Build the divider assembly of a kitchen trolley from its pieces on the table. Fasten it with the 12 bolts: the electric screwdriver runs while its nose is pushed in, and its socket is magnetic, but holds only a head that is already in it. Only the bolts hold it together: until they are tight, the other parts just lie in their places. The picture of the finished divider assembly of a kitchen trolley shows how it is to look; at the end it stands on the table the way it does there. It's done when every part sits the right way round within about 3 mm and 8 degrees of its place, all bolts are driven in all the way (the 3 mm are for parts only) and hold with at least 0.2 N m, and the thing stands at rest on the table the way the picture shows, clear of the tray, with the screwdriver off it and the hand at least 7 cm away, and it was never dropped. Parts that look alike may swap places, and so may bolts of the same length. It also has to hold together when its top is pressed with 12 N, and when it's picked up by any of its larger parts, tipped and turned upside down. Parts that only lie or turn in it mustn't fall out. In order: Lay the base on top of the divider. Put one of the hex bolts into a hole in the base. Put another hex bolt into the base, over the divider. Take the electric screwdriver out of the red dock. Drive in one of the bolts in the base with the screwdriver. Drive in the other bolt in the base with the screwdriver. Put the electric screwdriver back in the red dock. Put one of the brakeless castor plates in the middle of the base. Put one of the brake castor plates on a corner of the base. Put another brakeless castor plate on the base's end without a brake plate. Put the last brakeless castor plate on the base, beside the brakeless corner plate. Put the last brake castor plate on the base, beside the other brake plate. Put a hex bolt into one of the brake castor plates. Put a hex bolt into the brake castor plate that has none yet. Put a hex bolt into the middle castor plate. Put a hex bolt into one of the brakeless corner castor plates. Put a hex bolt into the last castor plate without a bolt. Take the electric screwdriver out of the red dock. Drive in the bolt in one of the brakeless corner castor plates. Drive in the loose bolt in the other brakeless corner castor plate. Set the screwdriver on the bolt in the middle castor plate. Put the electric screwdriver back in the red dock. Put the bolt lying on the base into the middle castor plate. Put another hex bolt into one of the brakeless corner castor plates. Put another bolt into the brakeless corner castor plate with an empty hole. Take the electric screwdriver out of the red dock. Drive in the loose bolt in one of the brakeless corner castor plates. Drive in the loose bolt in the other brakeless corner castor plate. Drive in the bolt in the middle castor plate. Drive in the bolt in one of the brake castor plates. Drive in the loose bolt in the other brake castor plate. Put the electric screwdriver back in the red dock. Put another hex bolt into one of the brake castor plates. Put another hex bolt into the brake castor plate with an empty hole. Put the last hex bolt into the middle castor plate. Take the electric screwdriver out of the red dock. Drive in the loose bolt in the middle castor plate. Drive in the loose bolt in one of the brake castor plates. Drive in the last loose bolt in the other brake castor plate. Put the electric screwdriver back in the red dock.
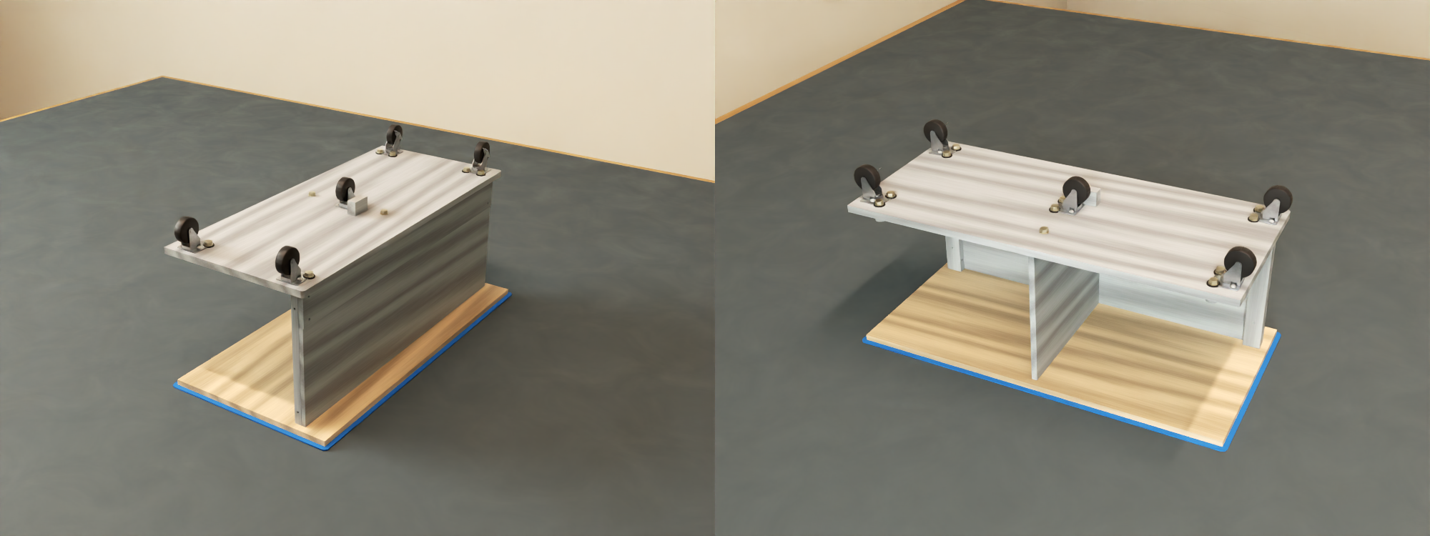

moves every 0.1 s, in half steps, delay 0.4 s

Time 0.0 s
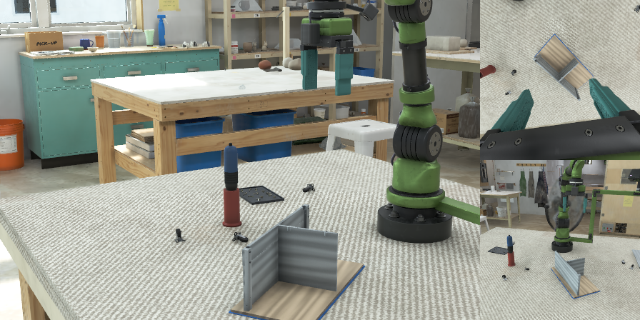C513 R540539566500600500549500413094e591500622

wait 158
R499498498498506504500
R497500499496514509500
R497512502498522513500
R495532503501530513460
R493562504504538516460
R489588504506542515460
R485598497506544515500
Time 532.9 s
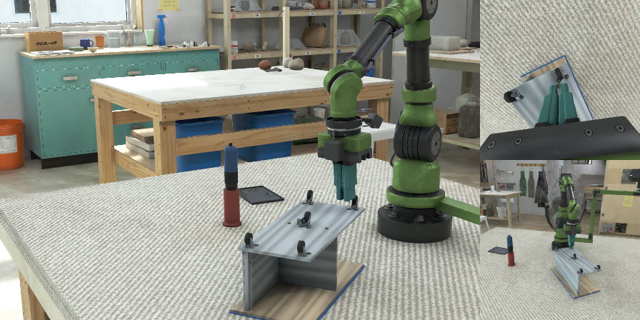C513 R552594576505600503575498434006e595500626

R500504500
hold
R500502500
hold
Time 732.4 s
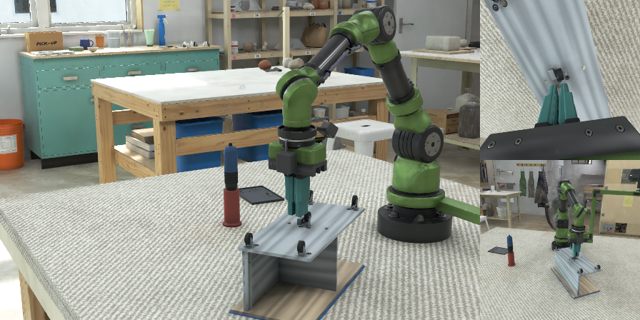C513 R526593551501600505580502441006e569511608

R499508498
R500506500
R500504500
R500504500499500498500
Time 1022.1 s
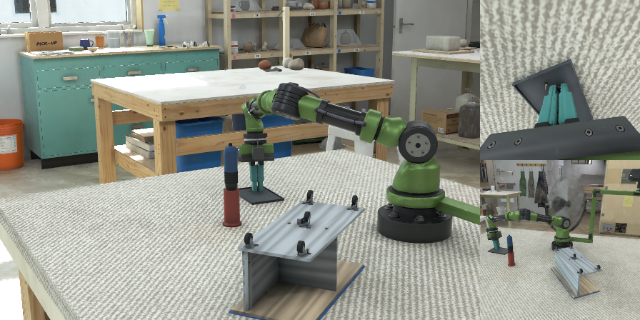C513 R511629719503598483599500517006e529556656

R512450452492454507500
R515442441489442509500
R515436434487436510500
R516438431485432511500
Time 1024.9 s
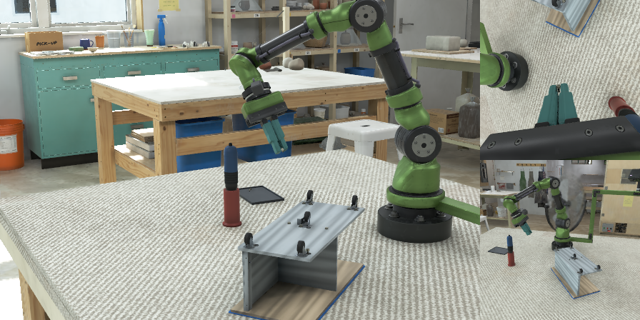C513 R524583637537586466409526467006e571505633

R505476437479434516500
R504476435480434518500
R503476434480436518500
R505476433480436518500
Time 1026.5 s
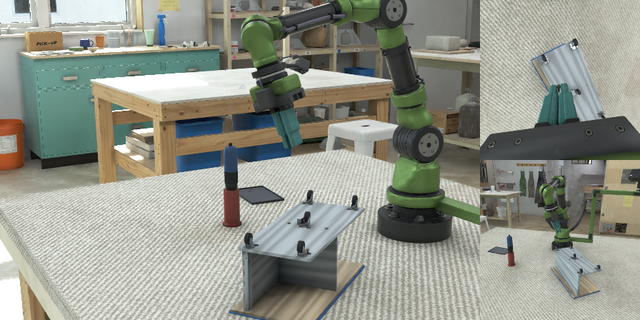C513 R527567579530595490576470442006e577504623

R499544438483432514500
R500550440485434513500
R499556443486436512500
R500560447486438512500
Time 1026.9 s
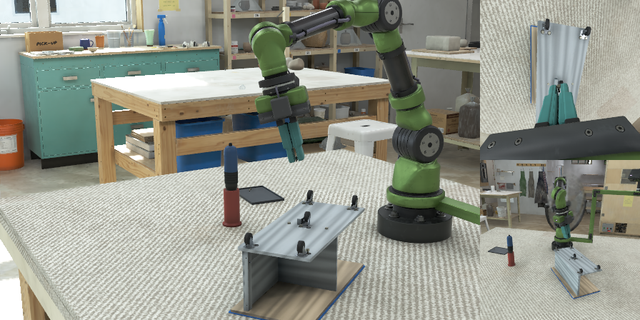C513 R527572564523597491597476492006e573506618

R499556454488444511500
R500550463490452510500
R500542472493464508500
R500534479494472506500
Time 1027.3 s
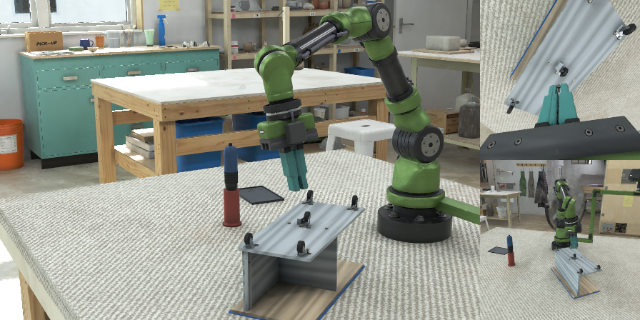C513 R527583551518598491589488543006e567510613

R500522488497484502500
R501514497
R500508500
R500506500
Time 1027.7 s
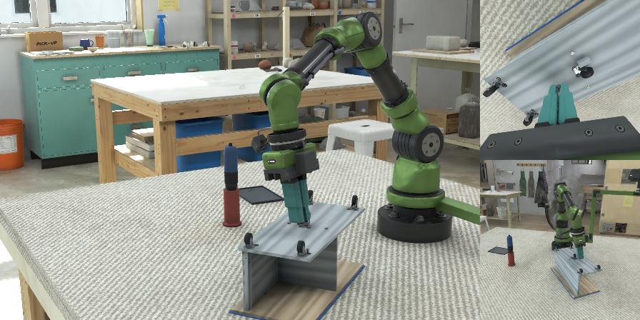C513 R527595543514598490568498573006e562514609

R500504500
R500502500501500502515
R500502500501500502506
hold
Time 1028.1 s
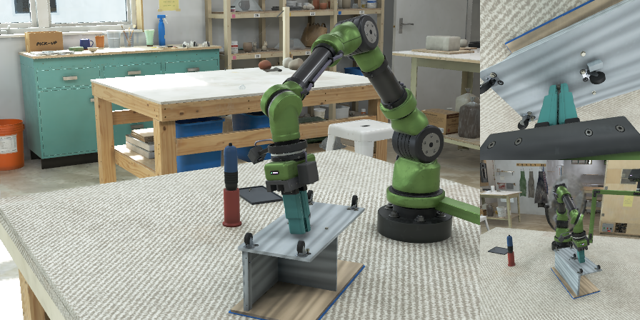C513 R527598541514598489562500578006e560516608

hold
R500500500
hold
hold
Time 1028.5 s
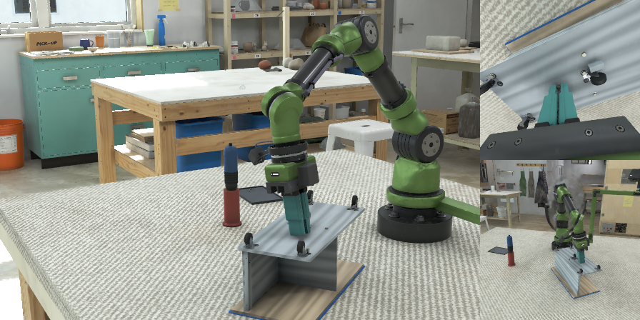C513 R527599541513599490562500578006e560516607

hold
hold
hold
hold
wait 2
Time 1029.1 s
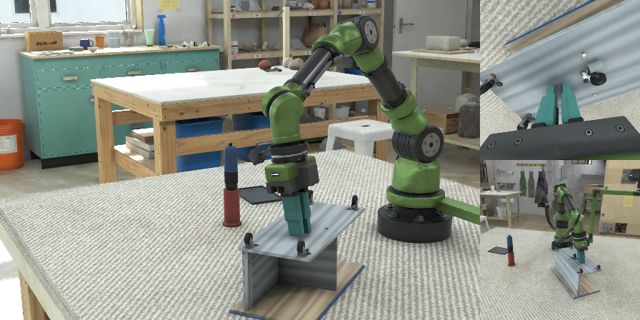C513 R527599541513599490562500578012e560516607

hold
hold
hold
hold
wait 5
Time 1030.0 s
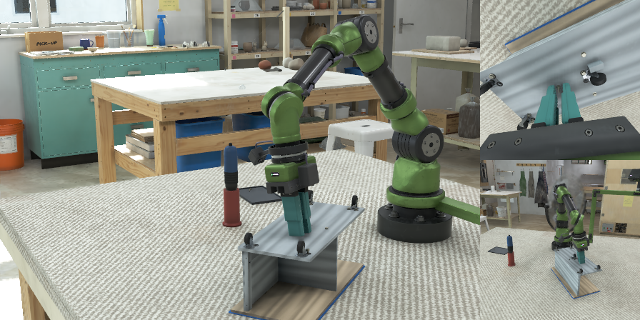C513 R527599541513599490562500578012e560516607

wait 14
R500500500496500498500
R500496500485504481500
R498492501470510464500
R497492499463512455500
R498492501460512454500
R498492501458514455500
R498492501456512456500
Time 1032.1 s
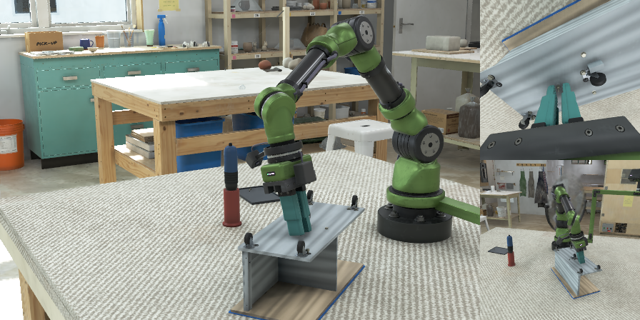C513 R527599541523596481564500577012e559516609

R498494501456508456500
R498498501457506458500
R498498501456504459500
R498498504457502460500
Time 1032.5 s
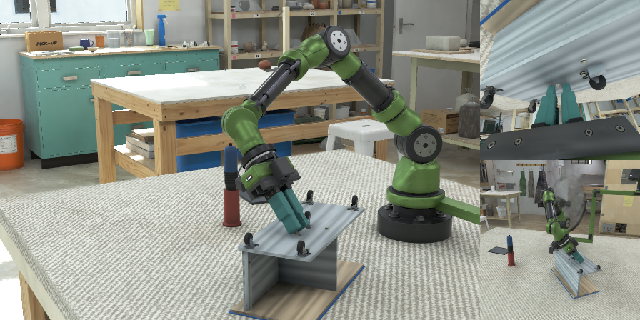C513 R526597541548572451571500570012e548522620

R498502504472500475500
hold
hold
hold
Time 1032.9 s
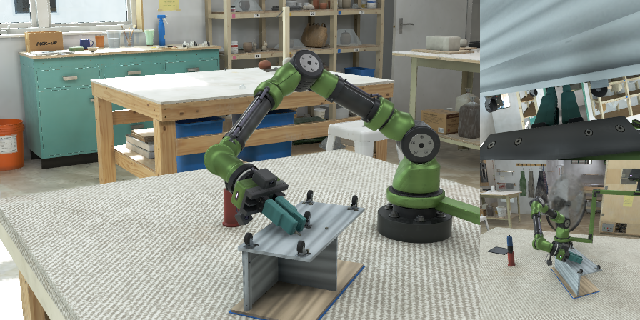C513 R526596541563533430574500567012e535536632

R500502500
hold
R500500500500500500488
hold
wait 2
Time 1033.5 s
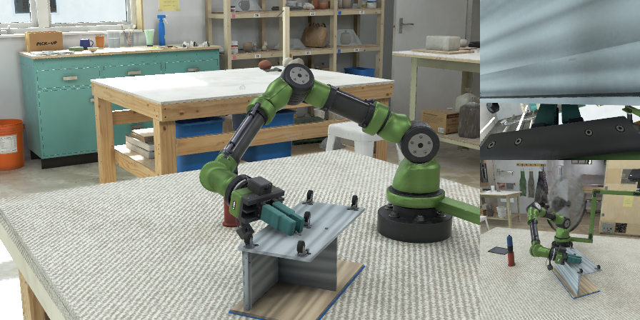C513 R526596542566523428574500567012e531543635

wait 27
R500496500
R500492500
R500488500
R504478502504498502500
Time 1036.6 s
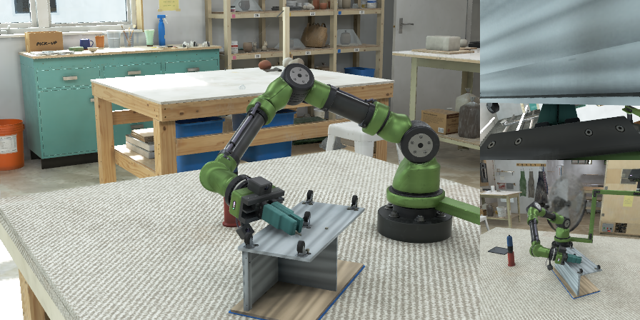C513 R526596542566523428574500567006e531543635

R507464508508496507500
R512448516516490516500
R519430529524482526500
R524426534530474536500
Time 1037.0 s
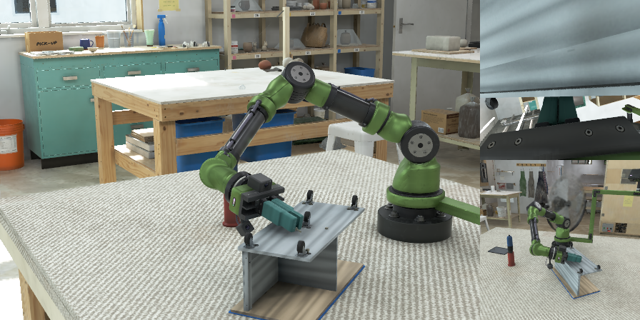C513 R526594542566523428574500567006e531543635

R525438536536468544500
R520456535539464549500
R511474528538462550500
R500488516536462551500
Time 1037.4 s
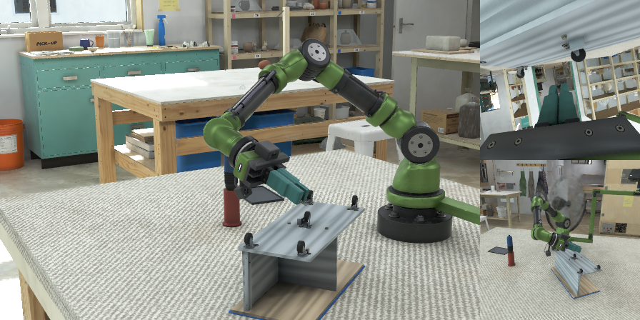C513 R529581547567543439567500574006e539530634

R489498504533464555500
R473502490528464558500
R459504473523466561500
R447514452518464559500
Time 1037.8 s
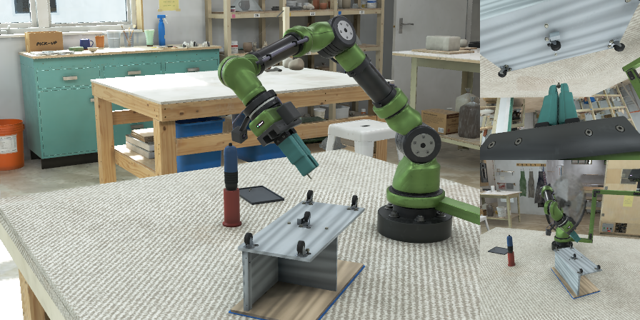C513 R533573553556579474545497589006e551517627

R437528435509460552500
R437544430500458539500
R447558436494460522500
R460562447492464509500
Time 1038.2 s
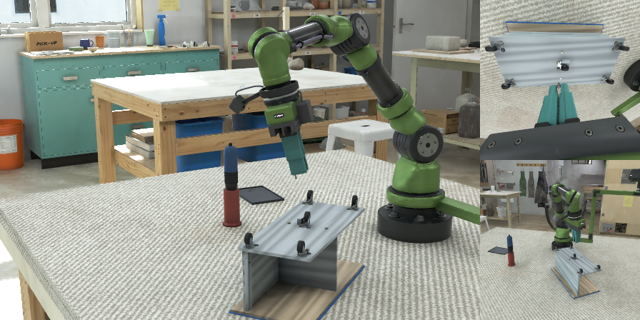C513 R526573549518598503522493597006e557515615

R472556459491470500500
R479546471493478495500
R487536482494484494500
R494522490497490495500
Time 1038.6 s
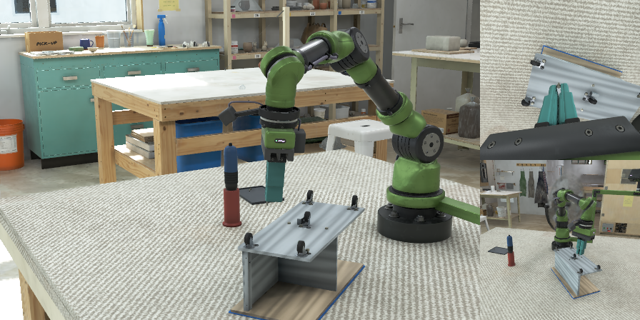C513 R514583536492600505493494600006e555522602

R496510498499496498500
hold
R500500500
hold
